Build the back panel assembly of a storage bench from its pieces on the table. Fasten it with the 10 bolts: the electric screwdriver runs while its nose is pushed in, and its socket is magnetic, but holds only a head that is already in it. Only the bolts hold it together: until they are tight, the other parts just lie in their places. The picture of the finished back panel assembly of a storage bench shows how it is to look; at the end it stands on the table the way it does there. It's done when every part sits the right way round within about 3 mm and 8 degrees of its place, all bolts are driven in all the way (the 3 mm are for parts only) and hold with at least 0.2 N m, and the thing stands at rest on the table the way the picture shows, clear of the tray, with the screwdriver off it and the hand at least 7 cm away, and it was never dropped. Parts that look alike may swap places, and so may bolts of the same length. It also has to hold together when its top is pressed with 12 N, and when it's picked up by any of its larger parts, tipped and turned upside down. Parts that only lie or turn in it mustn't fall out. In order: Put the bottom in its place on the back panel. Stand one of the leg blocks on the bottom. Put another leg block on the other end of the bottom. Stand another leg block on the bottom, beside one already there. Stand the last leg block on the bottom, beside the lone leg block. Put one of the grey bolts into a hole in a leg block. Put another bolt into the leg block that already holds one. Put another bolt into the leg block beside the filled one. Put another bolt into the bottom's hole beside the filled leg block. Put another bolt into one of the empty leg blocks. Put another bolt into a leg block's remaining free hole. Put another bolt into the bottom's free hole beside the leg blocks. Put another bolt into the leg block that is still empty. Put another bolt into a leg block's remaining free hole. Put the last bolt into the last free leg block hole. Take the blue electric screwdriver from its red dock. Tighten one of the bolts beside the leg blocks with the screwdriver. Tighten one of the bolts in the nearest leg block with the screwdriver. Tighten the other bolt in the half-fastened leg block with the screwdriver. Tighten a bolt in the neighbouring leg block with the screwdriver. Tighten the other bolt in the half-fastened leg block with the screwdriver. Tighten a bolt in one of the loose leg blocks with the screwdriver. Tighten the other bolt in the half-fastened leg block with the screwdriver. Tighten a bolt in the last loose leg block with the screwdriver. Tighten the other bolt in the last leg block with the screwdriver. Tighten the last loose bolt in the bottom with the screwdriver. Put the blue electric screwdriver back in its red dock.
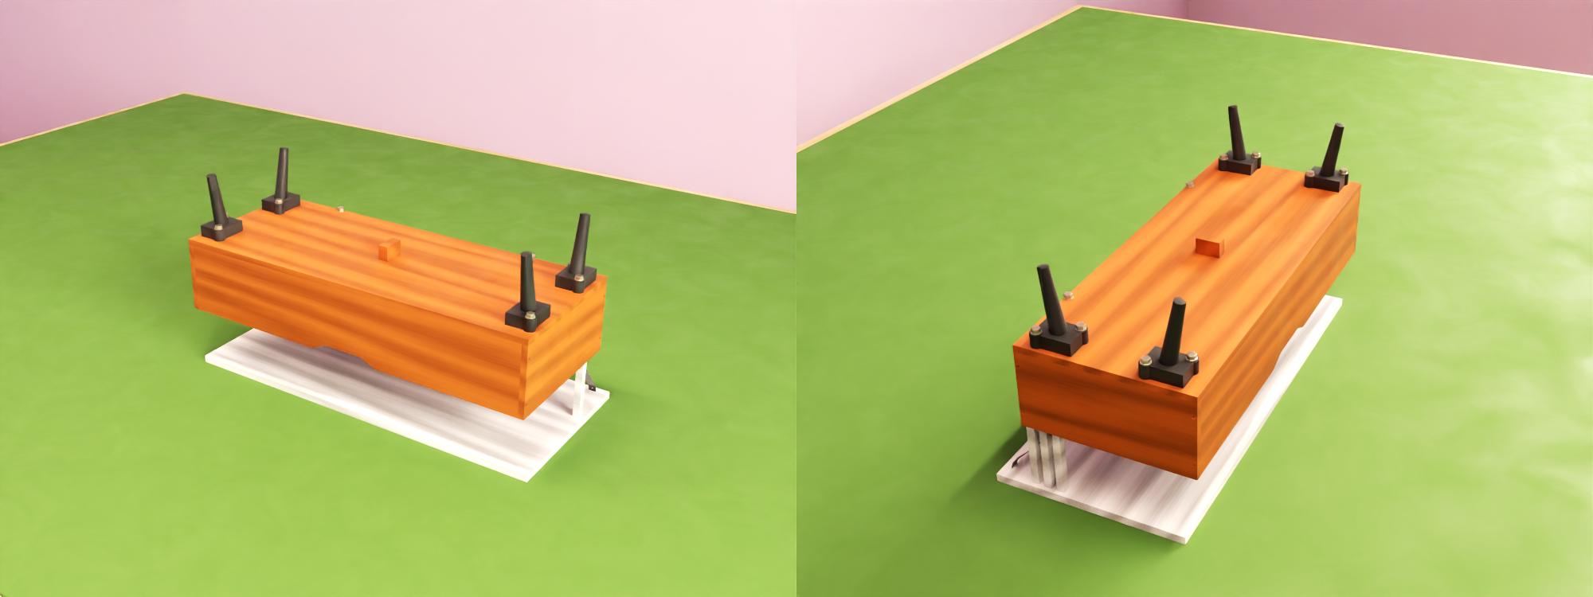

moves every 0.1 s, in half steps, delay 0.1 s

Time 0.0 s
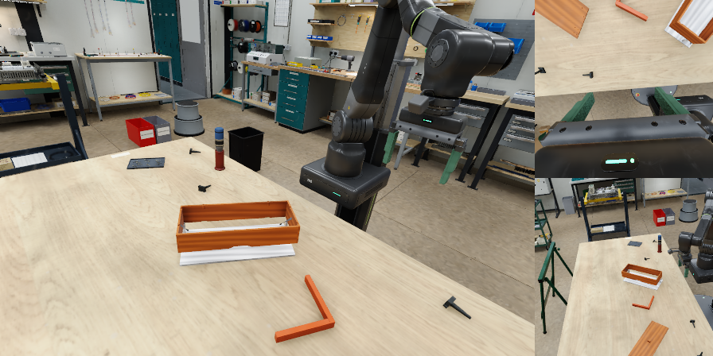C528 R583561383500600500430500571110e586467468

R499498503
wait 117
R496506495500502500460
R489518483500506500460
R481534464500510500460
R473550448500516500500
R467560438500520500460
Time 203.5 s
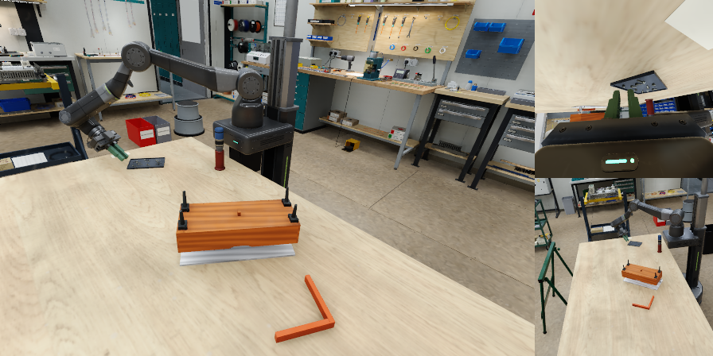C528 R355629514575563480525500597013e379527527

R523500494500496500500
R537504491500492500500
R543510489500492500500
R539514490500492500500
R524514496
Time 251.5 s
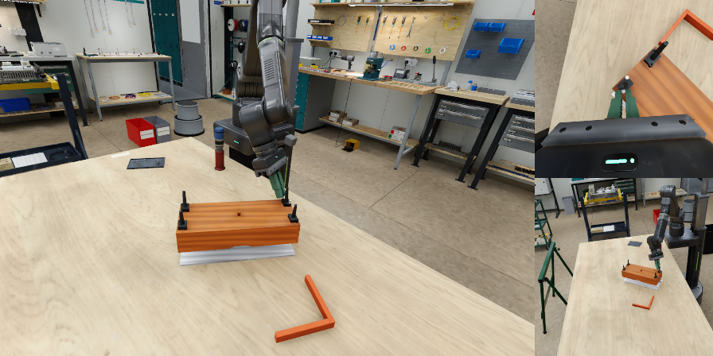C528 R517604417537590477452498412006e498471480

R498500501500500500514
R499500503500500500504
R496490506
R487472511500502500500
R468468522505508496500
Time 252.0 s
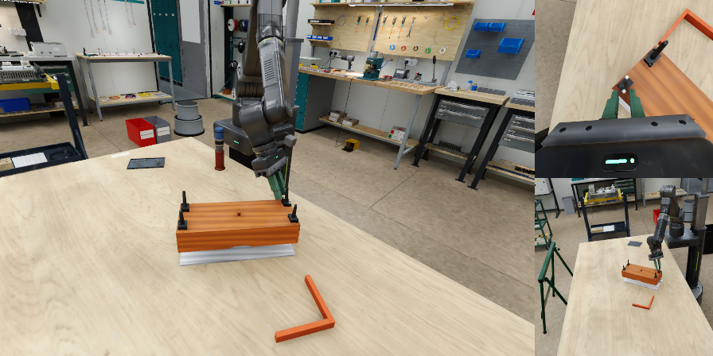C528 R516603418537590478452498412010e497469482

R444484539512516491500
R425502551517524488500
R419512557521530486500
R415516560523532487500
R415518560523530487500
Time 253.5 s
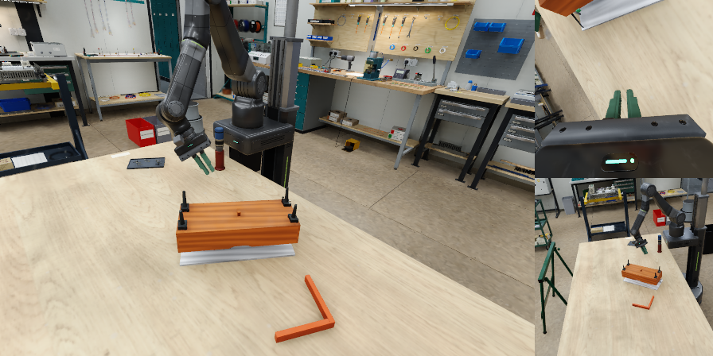C528 R455610461553584495416552484010e448473485

R417516560528528494500
R418516562530528494500
R417516560530528494500
R417516558530526494500
R417516558530526495500
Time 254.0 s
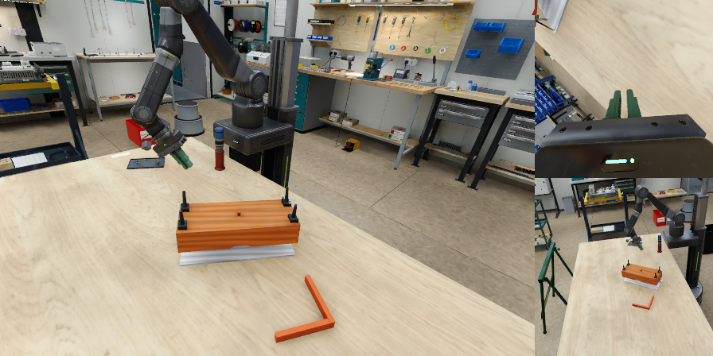C528 R430615478560580503422557524010e424482491

R417516558530526495500
R417514558530526495500
R417514558531526497500
R419514557531524497500
R419516559531524497500
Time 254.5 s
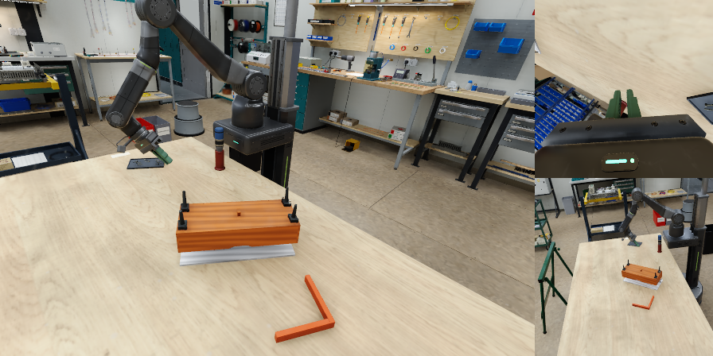C528 R406620494565575510435549558010e407493500

R417518560532524499500
R417518558533524499500
R419518557533524499500
R419518559532522499500
R419516559532522499500
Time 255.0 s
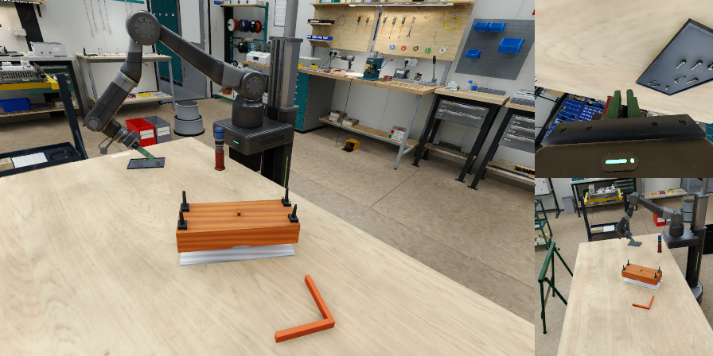C528 R385624509570570516451531582010e395505508

R421516558534522500500
R430516553530520500500
R444512544523516500500
R460506531520510501500
R479502518513506502500
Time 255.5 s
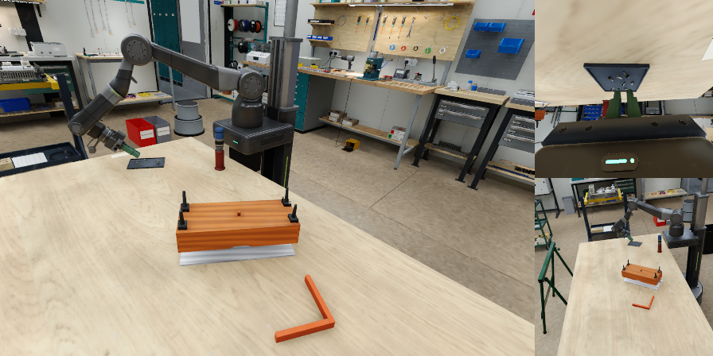C528 R365628524574564520469506595010e384522517

R490500508
R498500505
hold
hold
hold
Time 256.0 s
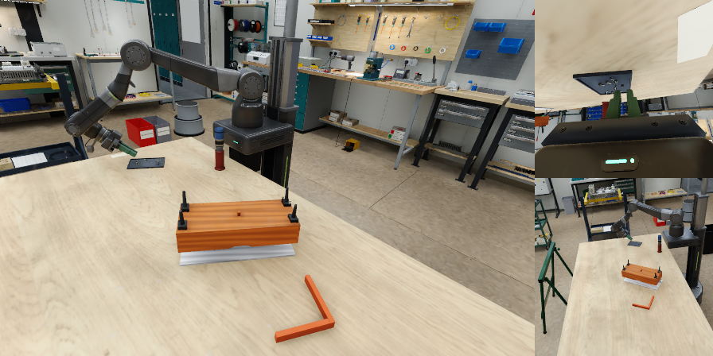C528 R361629526574563522471500596010e382525519

hold
hold
hold
hold
hold
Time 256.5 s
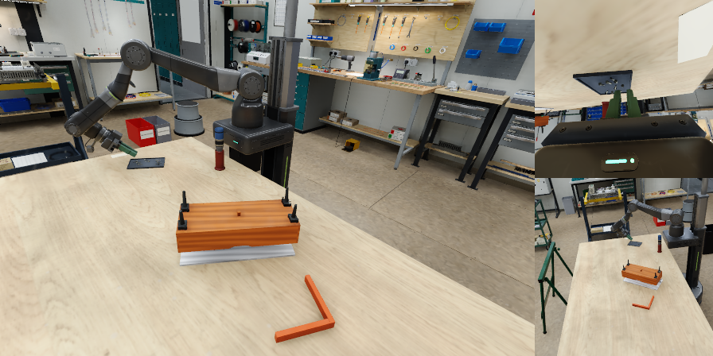C528 R361629526574563522471500596010e382525519

hold
hold
hold
hold
hold
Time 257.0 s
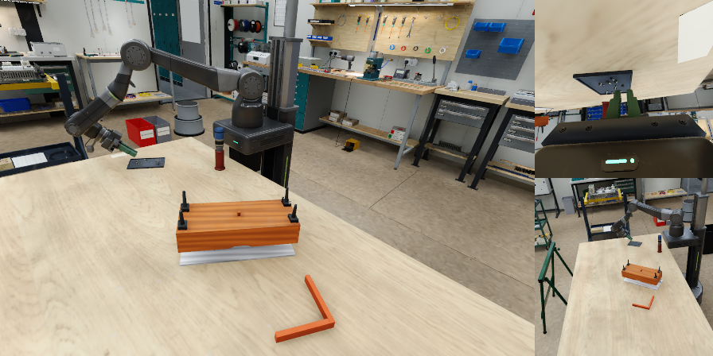C528 R361629526574563522471501596010e382525519

hold
hold
hold
hold
hold
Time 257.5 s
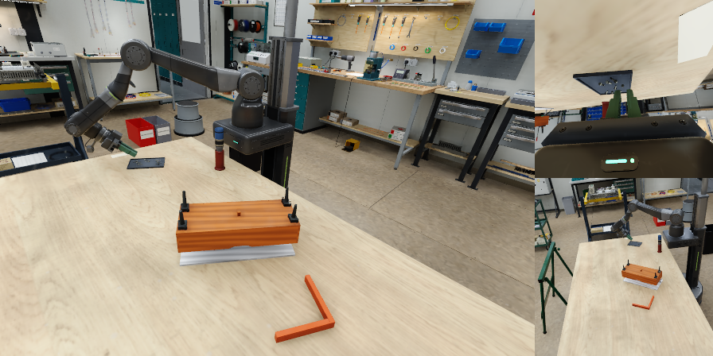C528 R361629526574563522471501596010e382525519

hold
hold
hold
hold
hold
